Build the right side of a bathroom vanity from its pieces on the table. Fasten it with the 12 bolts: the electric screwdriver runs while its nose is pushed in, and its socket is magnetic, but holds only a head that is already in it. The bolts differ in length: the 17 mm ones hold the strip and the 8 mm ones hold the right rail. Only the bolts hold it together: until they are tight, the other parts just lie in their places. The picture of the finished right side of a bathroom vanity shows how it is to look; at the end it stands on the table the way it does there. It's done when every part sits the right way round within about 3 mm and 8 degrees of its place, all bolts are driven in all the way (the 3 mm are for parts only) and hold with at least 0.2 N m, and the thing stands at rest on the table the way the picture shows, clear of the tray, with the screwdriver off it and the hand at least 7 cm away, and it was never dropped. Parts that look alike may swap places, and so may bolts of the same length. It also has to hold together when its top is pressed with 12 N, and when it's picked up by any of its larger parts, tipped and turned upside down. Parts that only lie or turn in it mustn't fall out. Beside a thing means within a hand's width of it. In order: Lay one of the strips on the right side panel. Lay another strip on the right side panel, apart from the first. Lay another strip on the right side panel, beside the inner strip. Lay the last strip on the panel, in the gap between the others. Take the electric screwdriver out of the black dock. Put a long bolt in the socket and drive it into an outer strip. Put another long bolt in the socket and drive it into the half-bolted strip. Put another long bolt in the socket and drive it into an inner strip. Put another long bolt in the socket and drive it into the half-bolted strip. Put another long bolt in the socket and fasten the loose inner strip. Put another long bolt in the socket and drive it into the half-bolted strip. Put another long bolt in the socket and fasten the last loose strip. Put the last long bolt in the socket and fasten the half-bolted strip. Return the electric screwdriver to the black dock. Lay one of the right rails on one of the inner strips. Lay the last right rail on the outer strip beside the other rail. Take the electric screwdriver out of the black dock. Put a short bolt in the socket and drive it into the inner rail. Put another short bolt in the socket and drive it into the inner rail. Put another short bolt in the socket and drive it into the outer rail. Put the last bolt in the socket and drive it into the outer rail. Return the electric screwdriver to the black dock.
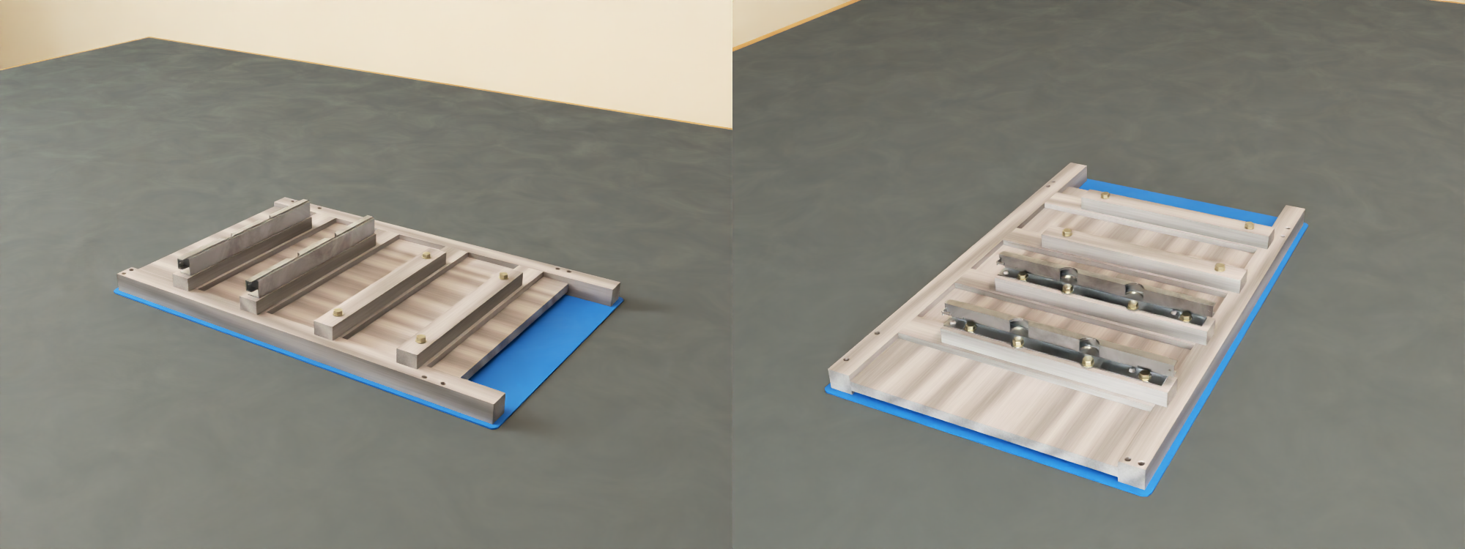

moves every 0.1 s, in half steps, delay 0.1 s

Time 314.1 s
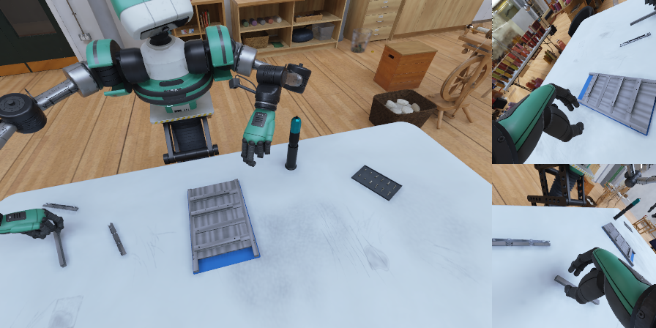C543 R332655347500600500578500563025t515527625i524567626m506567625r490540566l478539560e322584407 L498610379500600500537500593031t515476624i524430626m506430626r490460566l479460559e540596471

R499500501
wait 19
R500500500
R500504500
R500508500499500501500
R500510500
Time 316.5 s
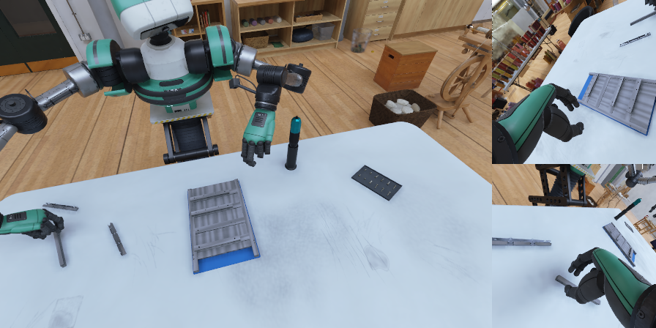C543 R332656348500600500578500563025t515527625i524567626m506567625r490540566l478539560e322584406 L498610379500600500537500593031t515476624i524430626m506430626r490460566l479460559e540596471

R499510499
R499510499
R499510499
R499510501
R499510501
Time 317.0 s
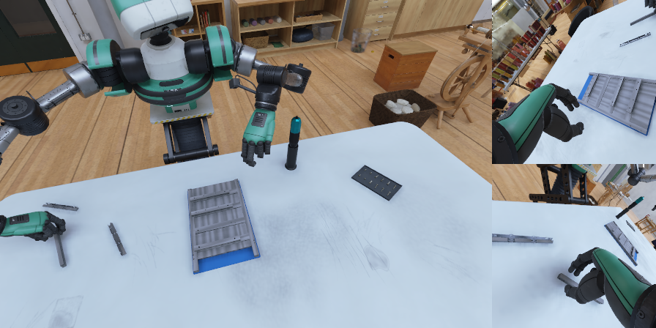C543 R332659347499600500578501563025t515527625i524567626m506567625r490540566l478539560e323585406 L498610379500600500537500593031t515476624i524430626m506430626r490460566l479460559e540596471

R499510501
R500510500
R501510501
R501510501
R499508501
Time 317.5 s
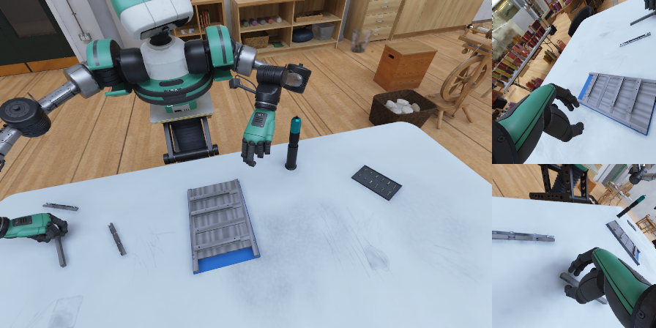C543 R332662348499600500578501563025t515527625i524567626m506567625r490540566l478539560e324587405 L498610379500600500537500593031t515476624i524430626m506430626r490460566l479460559e540596471

hold
R500502500
R500502500
R500504500
hold
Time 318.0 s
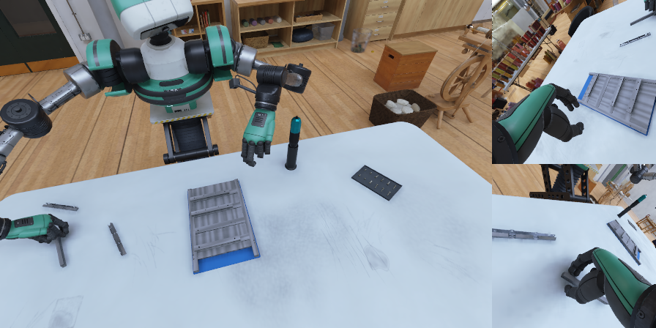C543 R332663347499600500578501563025t515527625i524567626m506567625r490540566l478539560e325588405 L498610379500600500537500593031t515476624i524430626m506430626r490460566l479460559e540596471

R500502500
R500504500
hold
R500500500
hold
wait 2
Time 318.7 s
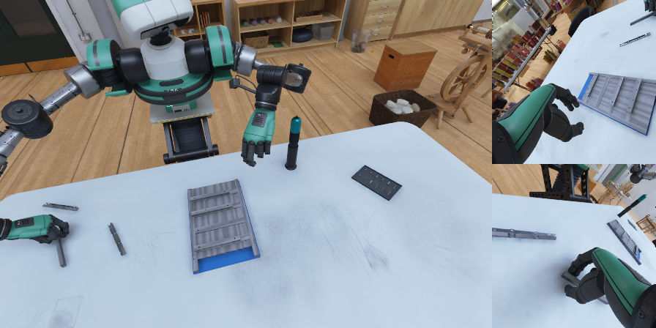C543 R332664347499600500578501563025t515527625i524567626m506567625r490540566l478539560e325588405 L498610379500600500537500593031t515476624i524430626m506430626r490460566l479460559e540596471

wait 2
Ri500501499
R500498500
Rt500503500i500497500m500498500
Rt500505500m500495500
Rt500505500m500495500
Rt500505500i500495500m500495500
Rt500505500i500495500m500495500
Rt500505500i500495500m500495500
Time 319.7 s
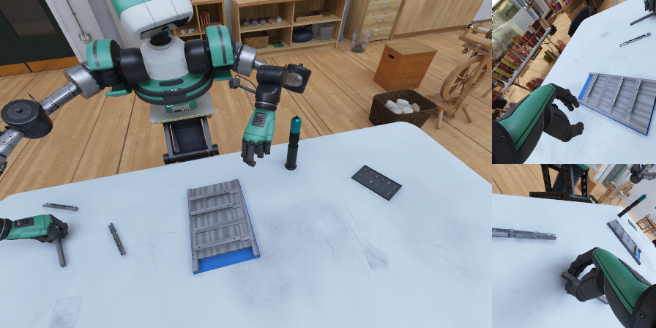C543 R332663347499600500578501563016t515532625i524563626m506562625r490540566l478539560e325588405 L498610379500600500537500593031t515476624i524430626m506430626r490460566l479460559e540596471

Rt500505500i500494500m500494500
Rt500505500i500494500m500494500
Rt500500499i500494500m500500499
Rt500505498i499498499m500498498
Rt501510496i499497498m499496497r500500498l500500498
